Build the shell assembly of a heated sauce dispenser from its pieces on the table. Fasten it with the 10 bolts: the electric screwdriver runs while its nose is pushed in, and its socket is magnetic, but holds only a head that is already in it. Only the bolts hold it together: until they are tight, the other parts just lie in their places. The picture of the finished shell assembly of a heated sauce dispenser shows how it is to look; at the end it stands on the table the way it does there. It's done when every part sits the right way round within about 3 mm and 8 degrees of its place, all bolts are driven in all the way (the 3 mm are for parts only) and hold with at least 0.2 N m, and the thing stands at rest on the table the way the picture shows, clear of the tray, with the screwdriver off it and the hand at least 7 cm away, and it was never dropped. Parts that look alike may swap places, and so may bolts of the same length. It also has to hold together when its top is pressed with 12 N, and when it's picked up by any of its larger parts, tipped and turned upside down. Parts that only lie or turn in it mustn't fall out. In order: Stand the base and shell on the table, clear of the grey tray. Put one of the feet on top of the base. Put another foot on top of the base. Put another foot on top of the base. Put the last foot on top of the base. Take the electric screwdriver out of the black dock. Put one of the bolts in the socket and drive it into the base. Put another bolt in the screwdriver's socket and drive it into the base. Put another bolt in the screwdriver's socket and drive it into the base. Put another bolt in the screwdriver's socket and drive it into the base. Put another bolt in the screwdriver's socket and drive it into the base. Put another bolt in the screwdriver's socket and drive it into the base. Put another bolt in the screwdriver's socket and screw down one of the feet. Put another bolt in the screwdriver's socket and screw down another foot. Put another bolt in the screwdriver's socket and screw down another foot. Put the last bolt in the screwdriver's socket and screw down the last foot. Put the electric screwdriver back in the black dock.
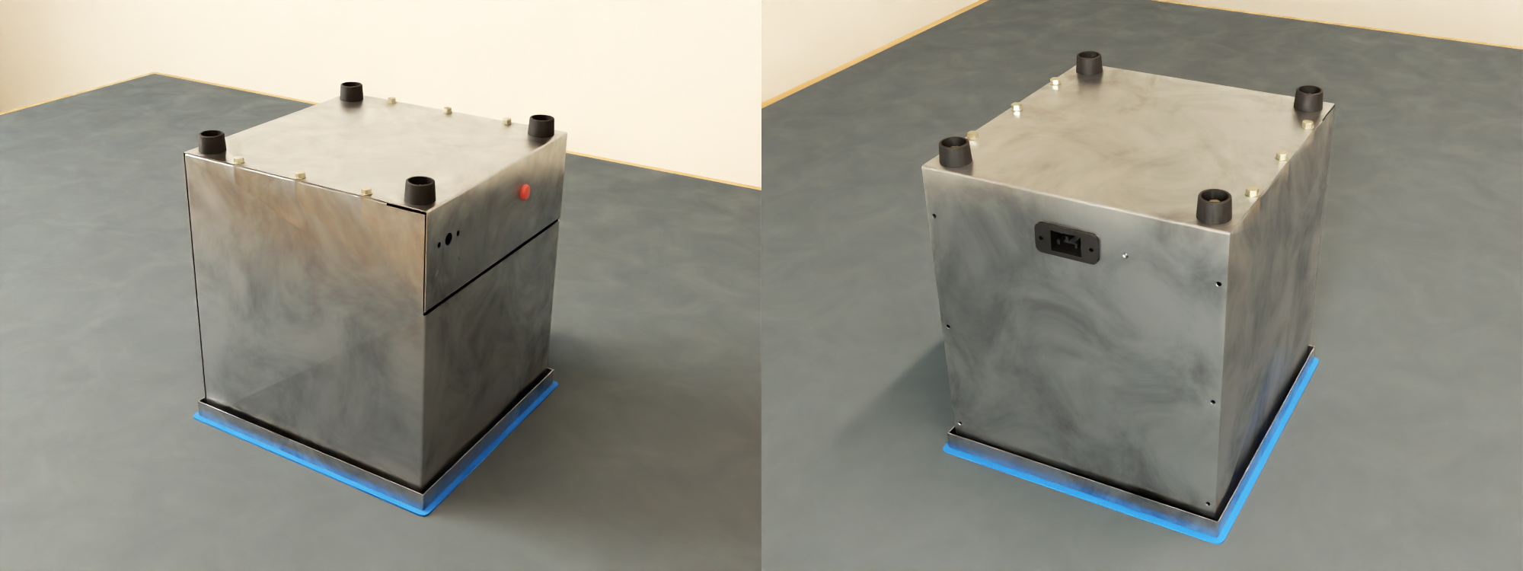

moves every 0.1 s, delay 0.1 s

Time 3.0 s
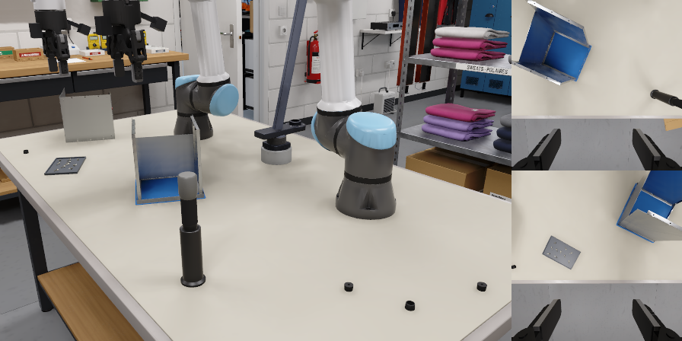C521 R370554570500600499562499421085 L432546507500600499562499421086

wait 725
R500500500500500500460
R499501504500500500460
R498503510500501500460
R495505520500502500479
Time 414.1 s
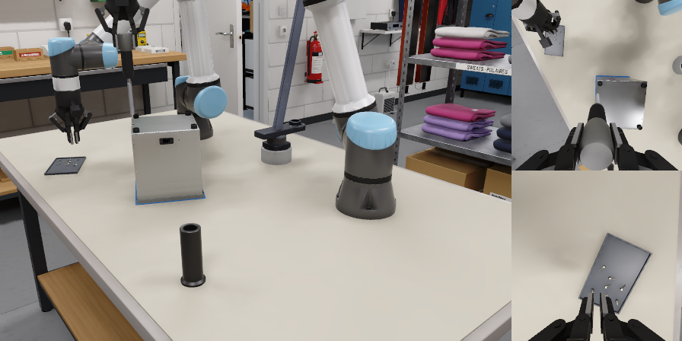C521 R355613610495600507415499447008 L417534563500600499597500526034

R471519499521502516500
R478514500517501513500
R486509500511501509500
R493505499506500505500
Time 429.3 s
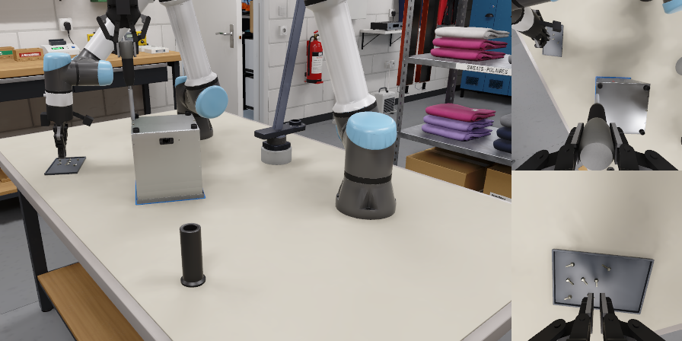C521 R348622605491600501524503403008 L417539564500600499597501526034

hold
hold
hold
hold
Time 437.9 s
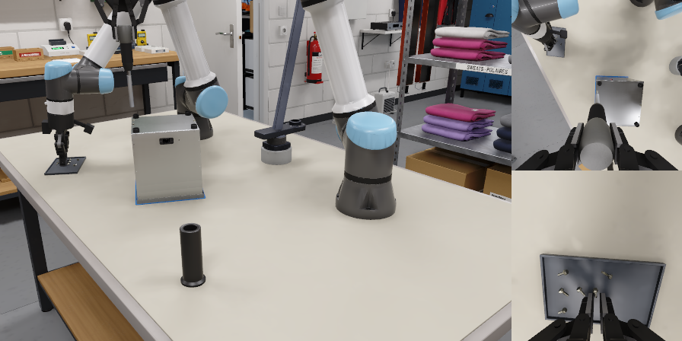C521 R348628605491600501521503402008 L417529564500600499597500526034

R500502500500500500503
R500502500500500500503
R500501500500500500496
hold
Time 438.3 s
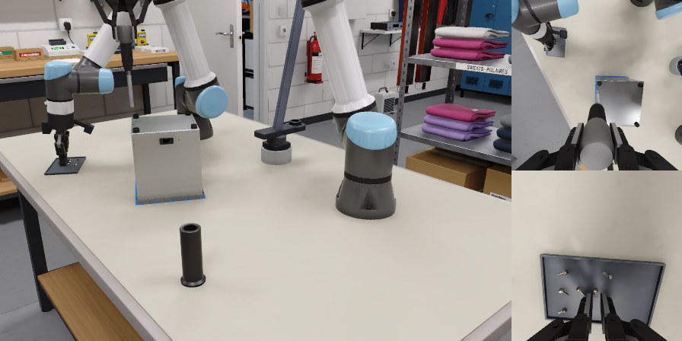C521 R348628605491600501521503402010 L417529564500600499597500526034

R500502500
R500501500500500500497
hold
hold
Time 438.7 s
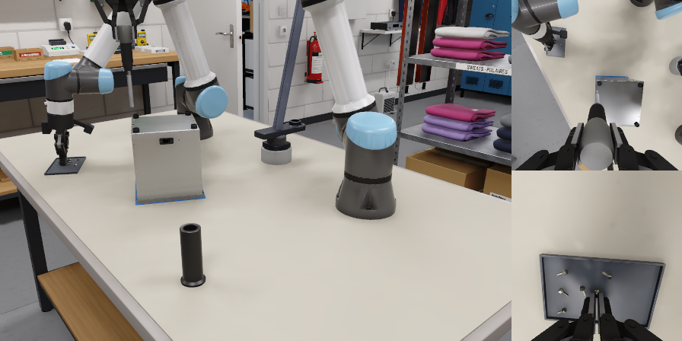C521 R348628605491600501521503402002 L417529564500600499597500526034

hold
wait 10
R500499500 L499499502
R500494500 L498499506500499500500
R501485500500501499500 L497499514500497500500
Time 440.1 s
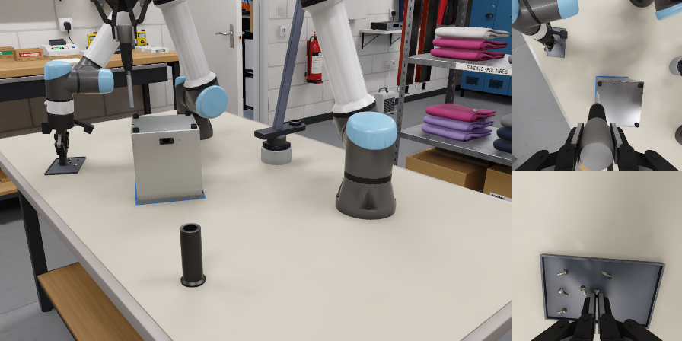C521 R348628605491600501521503402002 L417529564500600499597500526034

R506475500499504496500 L495498525500496500500
R514471501498508490500 L492497535500495500500
R524475501497513483500 L491496541500493500500
R531478501497517478500 L490497546500492500500
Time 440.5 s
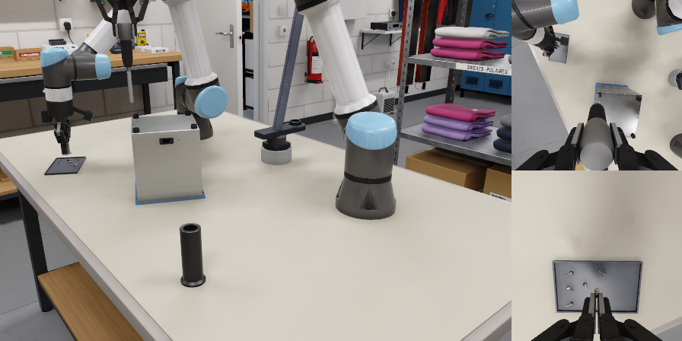C521 R353618605501600499513499401002 L414528576500600499594500533034

R535480501496519476500 L490497547500493500500
R535480501496519475500 L490499543501493500500
R534481501496519475500 L492501536501494500500
R533480501496519475500 L494504526501496499500
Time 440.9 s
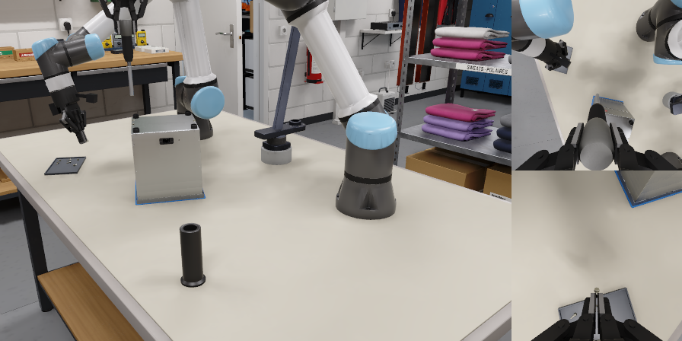C521 R368609606533594489484494402002 L410527595500600498590501543034

R533480501496519474500 L497507513
R533480500496519474500 L499508503
R532480499496519475500 L500504499
R532479499496519475500
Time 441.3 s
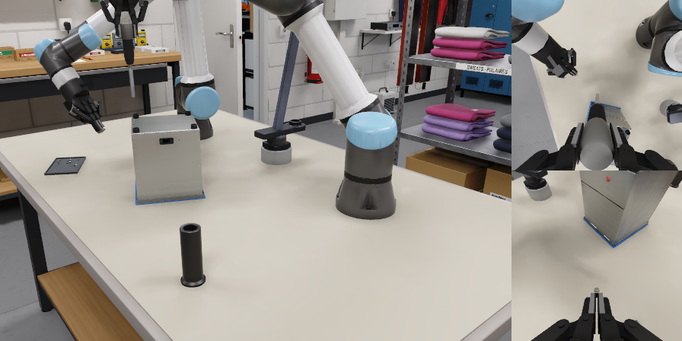C521 R382600606558576471455500411002 L409530601501600499589500545034

R533480500495519475500
R532480500495519475500
R532479500496519475500
R530480500496518477500
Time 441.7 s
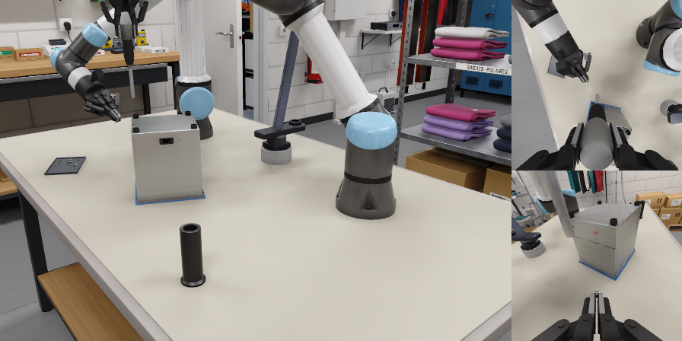C521 R396591606569550448434515426002 L409530600501600499589500545034

R526483500496516479500
R520487500497512483500
R513491501498508489500
R508495501498504493500
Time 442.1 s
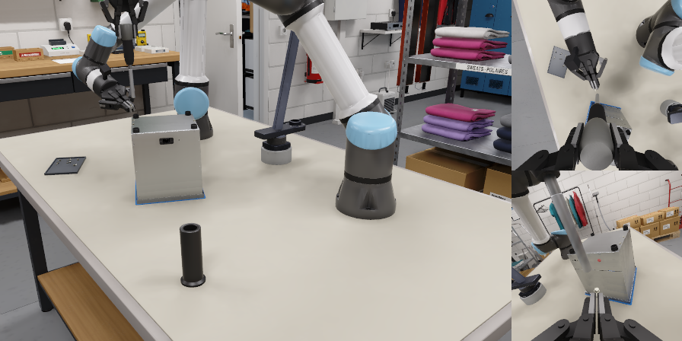C521 R406584606567530431425530441002 L409530600501600499589500545034

hold
R500500500500500499500
hold
hold
hold
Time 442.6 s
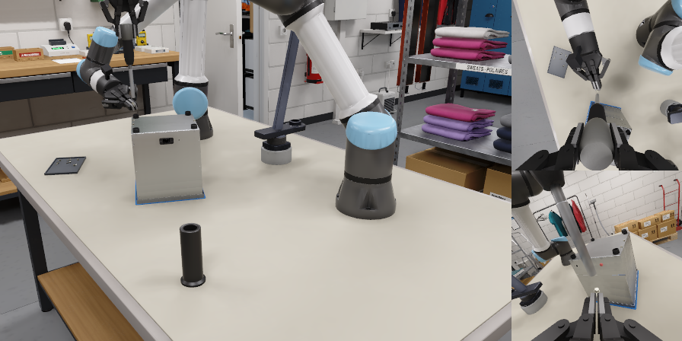C521 R407584606566526430425533442002 L409530600501600499589500545034

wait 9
L500499500500499500500
L499499500500497500500
L499500500500495500500
L500500500500493500500
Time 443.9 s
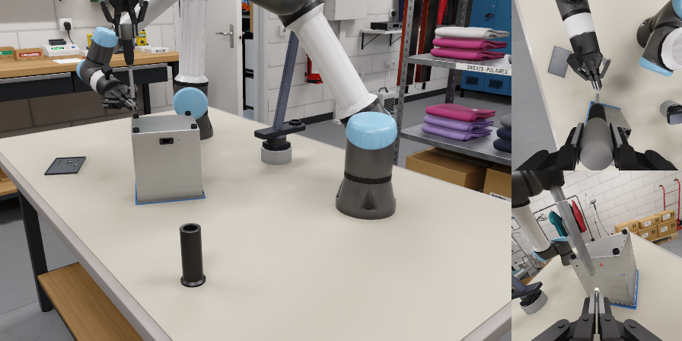C521 R407584606566526430425533442002 L409530600501600499588500547034

L500499500500492501500
L500499500500493501500
L500499500500496500500
hold
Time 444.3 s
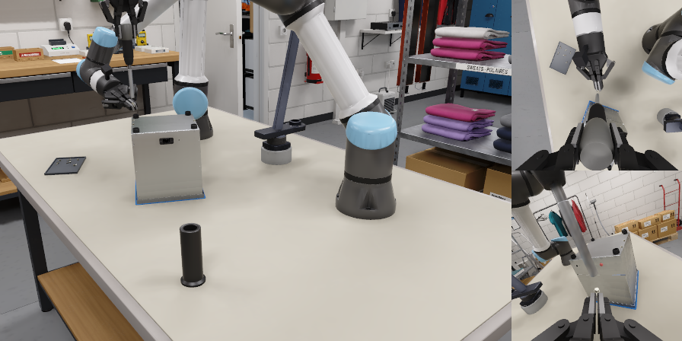C521 R407584606566526430425533442002 L409530600500600499583500556034

hold
hold
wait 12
L500500502
L500502506
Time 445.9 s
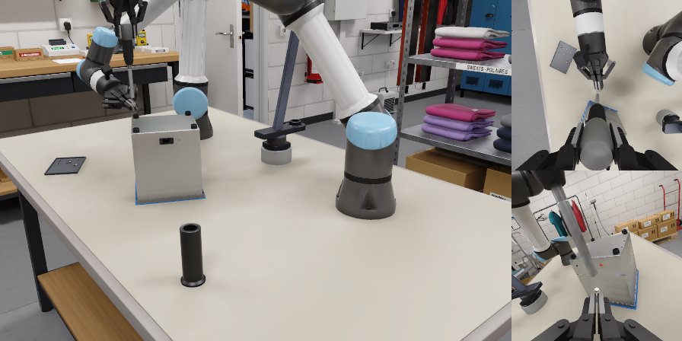C521 R407584606566526430425533442002 L409530600500600499582500557034

L500504507
L499506504
L499505502
L499504501
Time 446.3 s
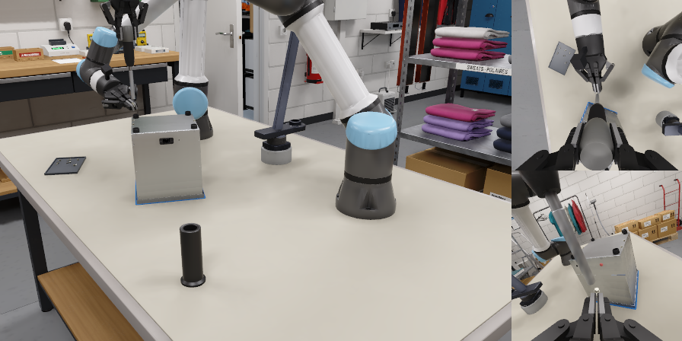C521 R407584606566526430425533442002 L409532603500600499582500557034

L500502500
L500502500
L500502500
hold
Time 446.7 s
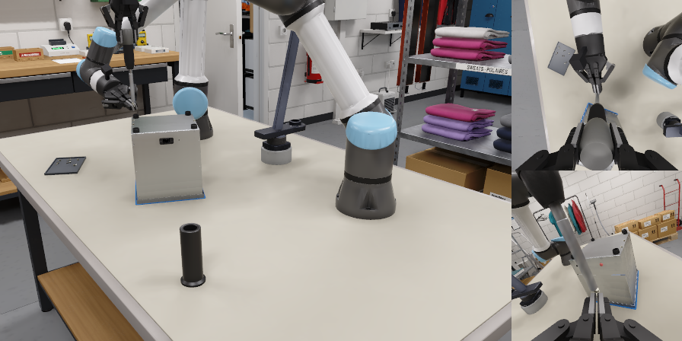C521 R407584606566526430425533442002 L408534603500600499582500557034

R501499500 L500500500
L499500499
L499501499
L498501499
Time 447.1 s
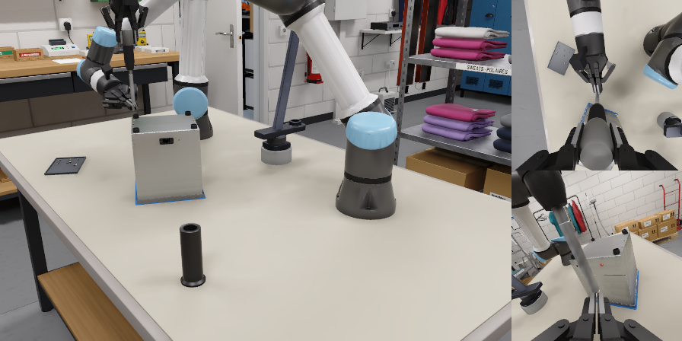C521 R408583606566526430425533442002 L408534603500600499582500557034

hold
L498501499
hold
L498501499
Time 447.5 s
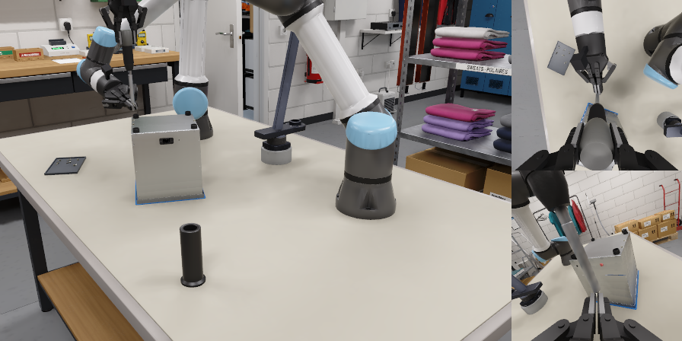C521 R408583606566526430425533442002 L408535602501600499582500557034

R500499500497500503500
R499499499493500508500
R499499499491500511500
R499500499491500512500
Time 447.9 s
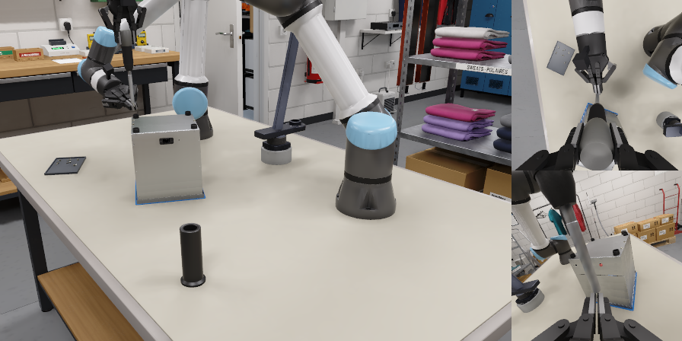C521 R407584606565526428424526441002 L408535602502600500582499557034

R499500499490500512500 L500500500
R499499499490500512500
R499499499493500509500 L500500500499503501500
L500500501499509501500
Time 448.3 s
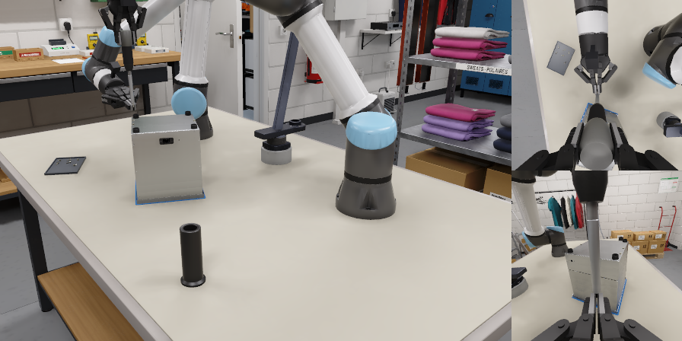C521 R407583605560527424421503439002 L408535602501600499582499557034

L500500501500513501500
L500500501500514501500
L499500500500513501500
L499500500500513500500
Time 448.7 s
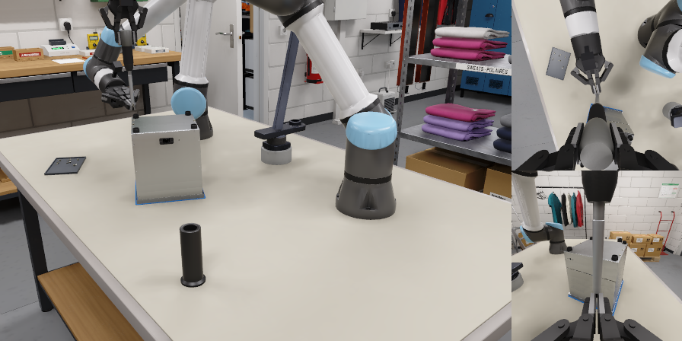C521 R407583605559528424421499439002 L408535602501600499590500543034

L499500500500510500500
L500500500500505501500
L500500500
hold
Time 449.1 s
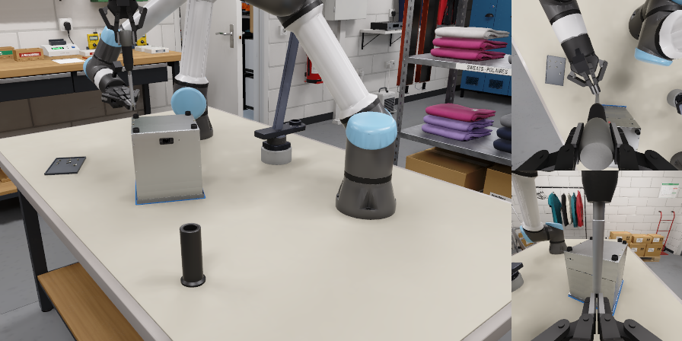C521 R407584605559528424421499439002 L408535602501600499596500529034

hold
hold
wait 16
R500500500500500500503
hold
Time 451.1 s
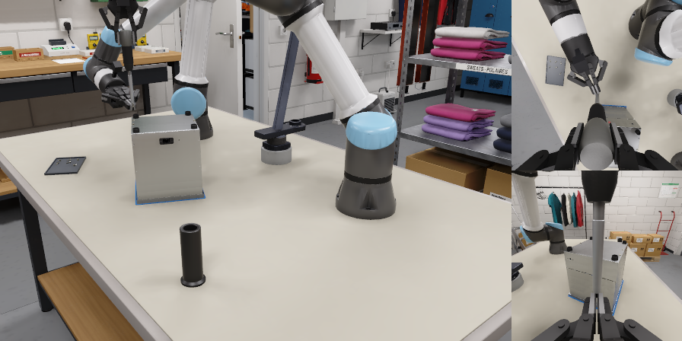C521 R407584605559528424421499439002 L408535602501600499596500529034

hold
hold
L500497500
L500492500
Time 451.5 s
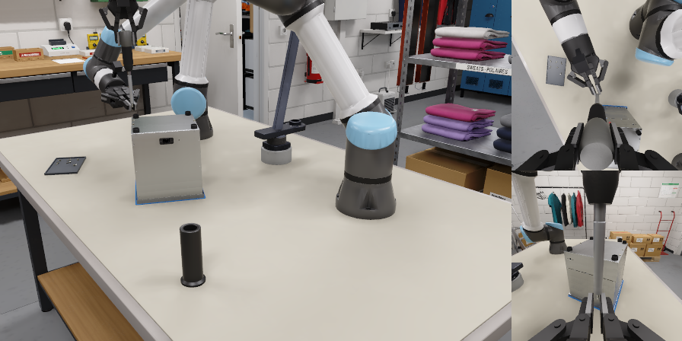C521 R407584605559528424421499439008 L407535602500600499596500529034

R499500502 L504489498
R497498505 L515489492
R491498509500499502500 L526491484
R484500513500495505500 L535494478
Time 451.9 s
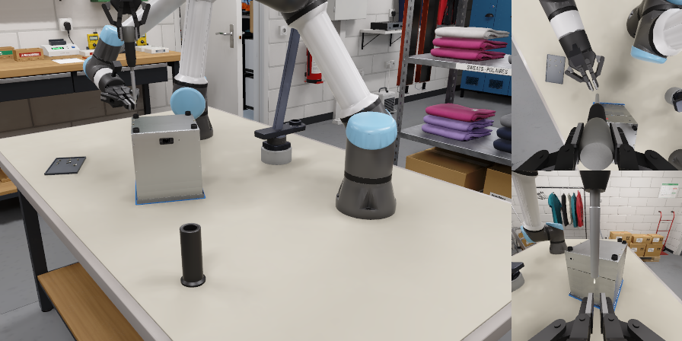C521 R406583607559528424421499439008 L412531600500600499596500529034

R478505512500491510500 L540497475
R475513506501485516500 L542498474
R472519501502480522500 L543497473
R471522499502478524500 L542498474499500499500
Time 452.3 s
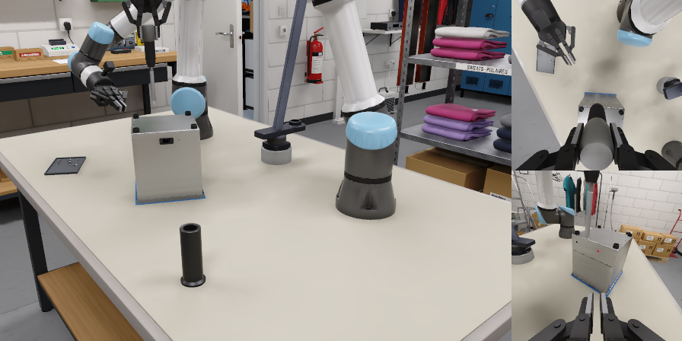C521 R396587611564540435434485426008 L429531589500600499596500529034

R472522499501479524500 L541498475
R471523499501479525500 L541498474
R471523499502479525500 L540499476
R470522499502479525500 L535501480499500500500
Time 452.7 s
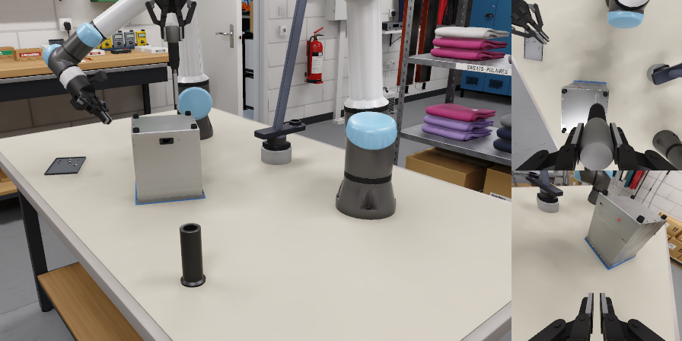C521 R383597611563564457470469410008 L447530578500600499596500529034

R470522499501479526500 L526504485
R470523499501479526500 L513507492
R470523499502479526500 L503508498
R470522499502479526500
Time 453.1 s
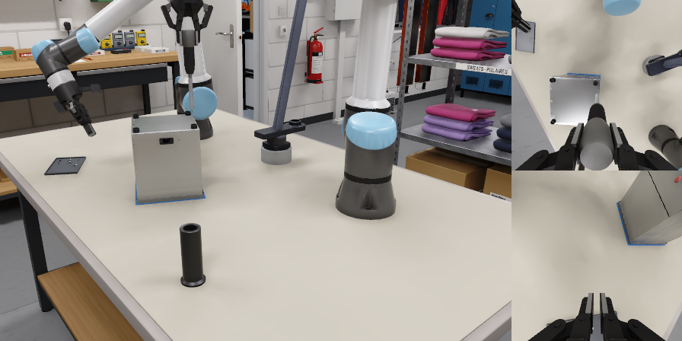C521 R370607610547585475511467406008 L456533572500600498596501529034

R469522498502479526500
R470522498501479526500 L500499500
R471521498501479525500 L500500500
R475517498501482522500
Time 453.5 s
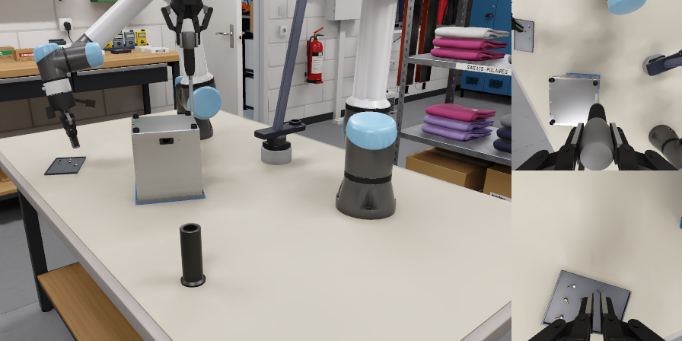C521 R356616610518598488550480416008 L456534572500600498596500529034

R480514499501486518500
R487509499501491513500
R492505499501495508500
hold
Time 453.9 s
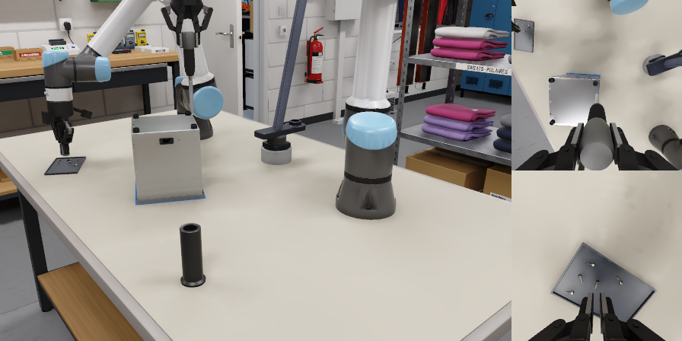C521 R349621609498600491568495427008 L456534572500600498596500529034

hold
hold
hold
hold
hold
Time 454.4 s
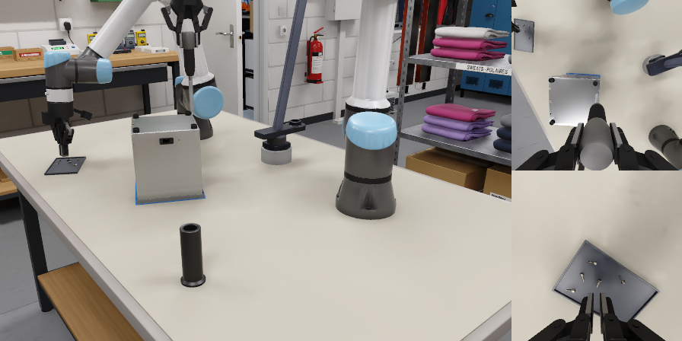C521 R348622609496600491568496427008 L456534572500600498596500529034

hold
hold
hold
hold
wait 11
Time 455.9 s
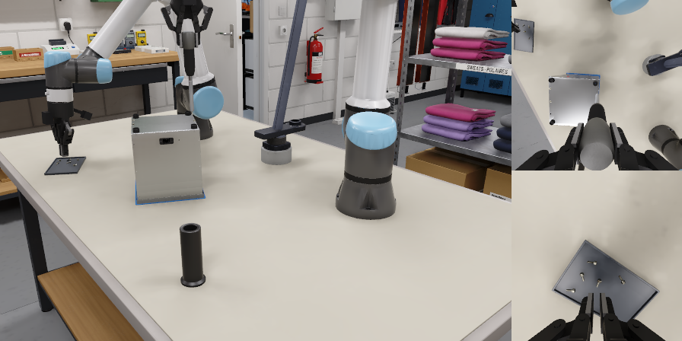C521 R348622609496600491568496427008 L456534572500600498596500529034

hold
hold
hold
hold
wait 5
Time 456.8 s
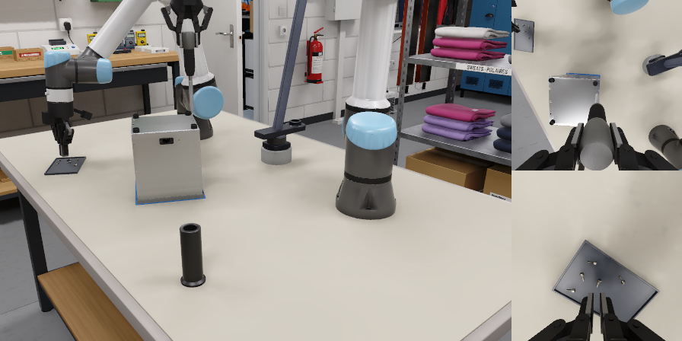C521 R348622609496600491568496427008 L456534572500600498596500529034

hold
hold
hold
hold
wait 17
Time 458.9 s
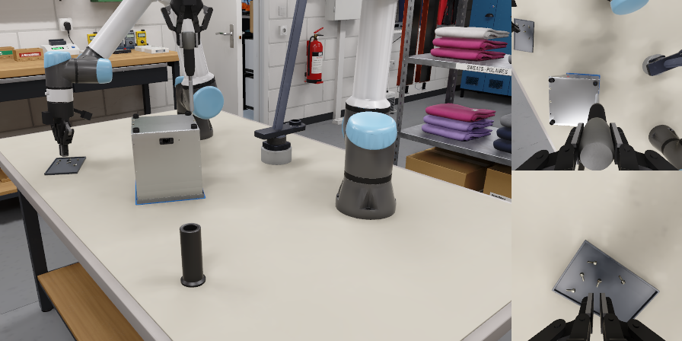C521 R348622609496600491568496427008 L456534572500600498596500529034

hold
R500501500
R500502500500501500500 L499500503
R500503500501504501500 L498502506
R500504500502508502500 L499503504
R500506499502512502500 L500502501
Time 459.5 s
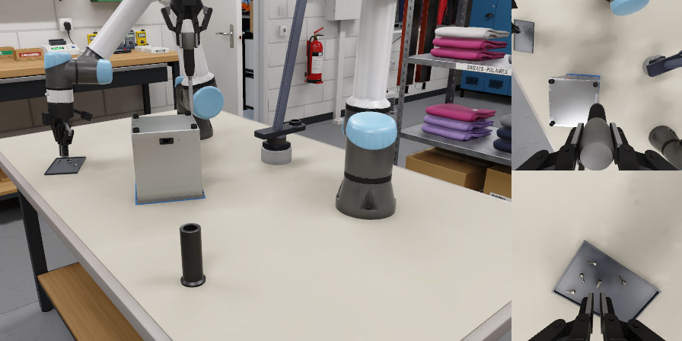C521 R348623609496600492566497425008 L456534574500600498596500529034

R500507499503513502500
R501506499503512502500 L500500500
R501506499502509502500 L500500500
R501506499501505501500 L500500500
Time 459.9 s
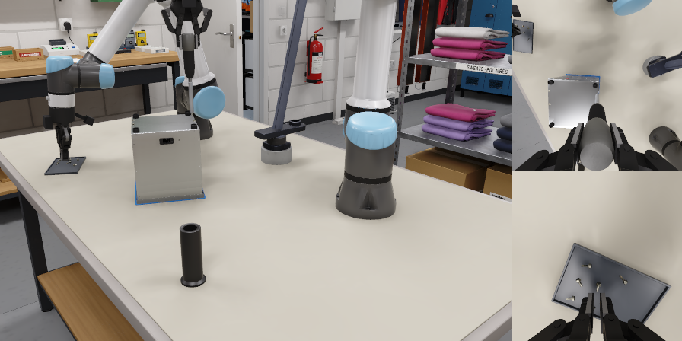C521 R348625609492600497552502415008 L456535574500600498596500529034

R500505500
R500503501 L500500500
R500502501
R500502500
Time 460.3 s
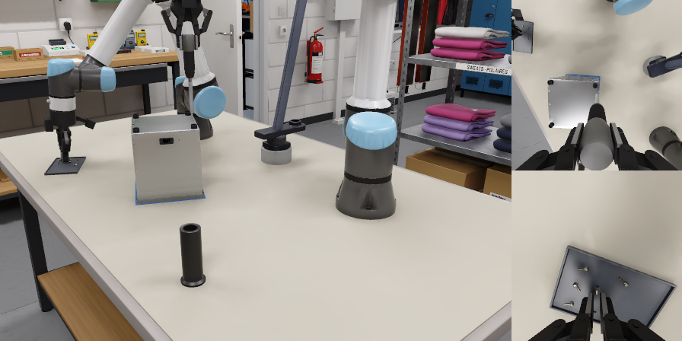C521 R348627609491600498548503412008 L456536574500600498596500529034

R500502500
R500502500 L500500500
R500502500 L500501500
R500502500 L500501500
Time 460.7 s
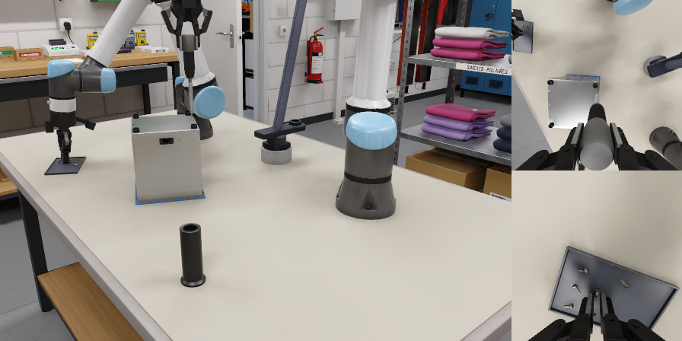C521 R348628609491600498548503412008 L456536574500600498596500529034

hold
L500500500
R500502500501500500503
R500502500501500500503
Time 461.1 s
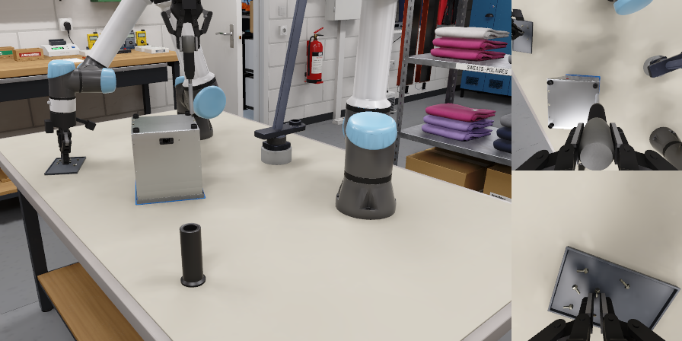C521 R348628609491600498548503412008 L456536574500600498596500529034

R500502499500500500496
hold
R500502500500500500497
hold
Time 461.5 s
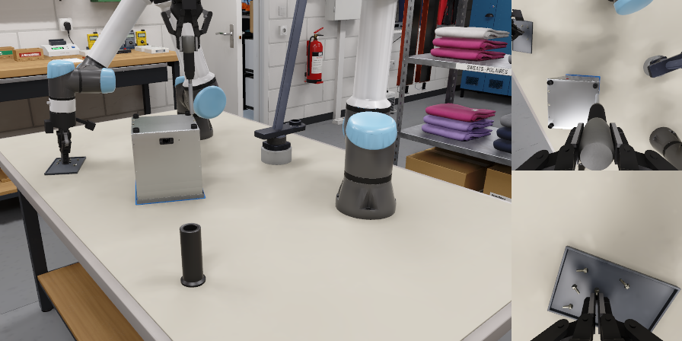C521 R348628609491600499548503412002 L456536574500600498596500529034

hold
R500501501
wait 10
R500500500
R500495500 L501500500
R501488500500501500500 L501501500
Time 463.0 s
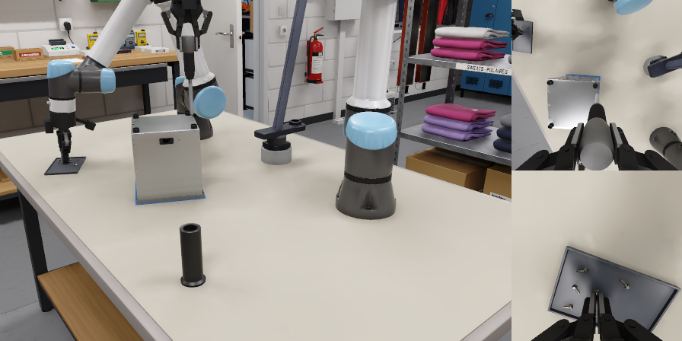C521 R348628609491600499548503412002 L456537574500600498596500529034

R504478500500503497500
R510473500500507493500
R518474499500513486500
R526479499499518480500 L500500500
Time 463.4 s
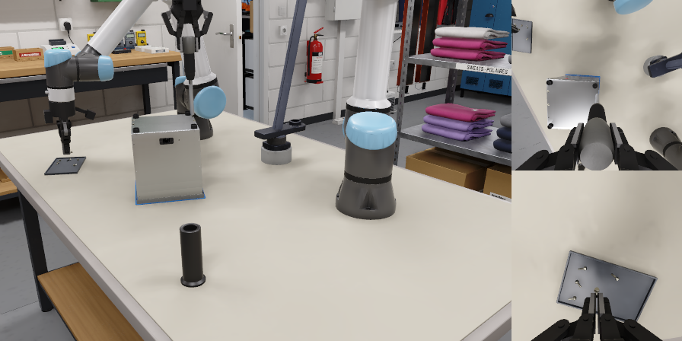C521 R352619609498600499541500409002 L456537574500600498596500529034

R529482499499520478500
R531482499500520477500
R531482499500520476500
R530482499499520476500
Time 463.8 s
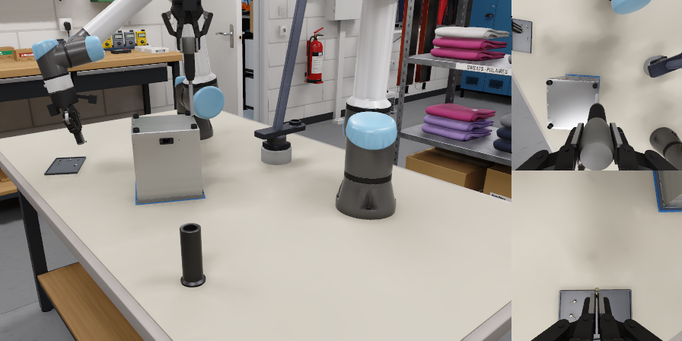C521 R365611608528596494511490401002 L456537574500600498596500529034

R530482499499521476500 L500500500
R530482499500521477500 L500501500
R529482498500520477500 L500502500
R529482497499520476500 L500504500
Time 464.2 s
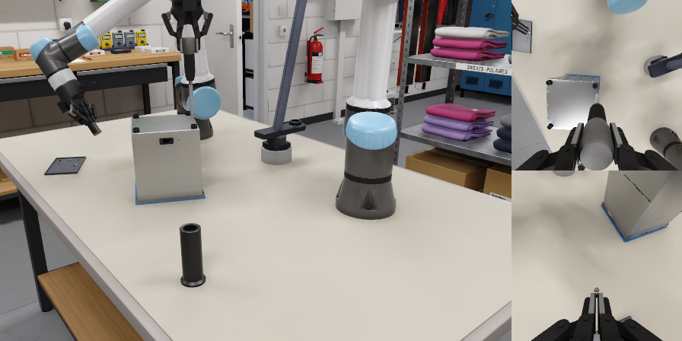C521 R378603608554582480477492403002 L456537574500600498596501529034

R530481498499521476500 L500506500
R530481498499521476500 L500506500
R529482498499520477500
R529482498499520477500
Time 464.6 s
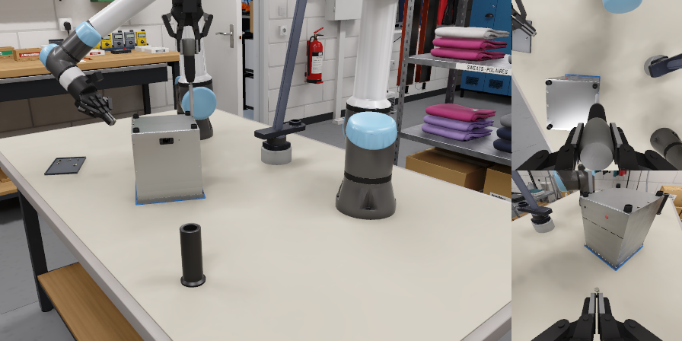C521 R391595607569560460448503415002 L456538574500600498596501529034

R528481498499520477500
R527482499499520477500 L500505501
R523485499499517480500
R519488499499514484500
